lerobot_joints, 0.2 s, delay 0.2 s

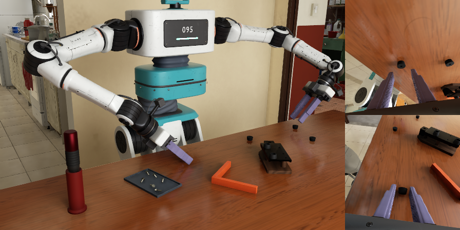R joints 66 73 -104 116 -65 30 -69, 352 -159 19, 10 71 -69, 99 -14 0, 34. L joints 64 79 -88 73 -52 86 -123, 345 437 48, -19 -61 -77, 96 -30 0, 44. Torso joints 335. Base. Camera 1196 -792 480, -79 55 -29, 57 82 0
{"right_j1.pos": 65.9, "right_j2.pos": 72.9, "right_j3.pos": -103.6, "right_j4.pos": 116.1, "right_j5.pos": -64.6, "right_j6.pos": 29.7, "right_j7.pos": -69.5, "right_grip.pos": 27, "left_j1.pos": 64.1, "left_j2.pos": 78.9, "left_j3.pos": -87.6, "left_j4.pos": 72.6, "left_j5.pos": -51.9, "left_j6.pos": 86.3, "left_j7.pos": -123.1, "left_grip.pos": 34, "t1.pos": 334.8, "forward.pos": 0.0, "left.pos": 0.0, "turn_left.pos": 0.0}

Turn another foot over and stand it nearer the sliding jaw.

{"right_j1.pos": 65.8, "right_j2.pos": 72.9, "right_j3.pos": -103.6, "right_j4.pos": 116.1, "right_j5.pos": -64.6, "right_j6.pos": 29.6, "right_j7.pos": -69.5, "right_grip.pos": 15, "left_j1.pos": 64.1, "left_j2.pos": 78.9, "left_j3.pos": -87.6, "left_j4.pos": 72.6, "left_j5.pos": -51.9, "left_j6.pos": 86.3, "left_j7.pos": -123.1, "left_grip.pos": 34, "t1.pos": 334.8, "forward.pos": 0.0, "left.pos": 0.0, "turn_left.pos": 0.0}
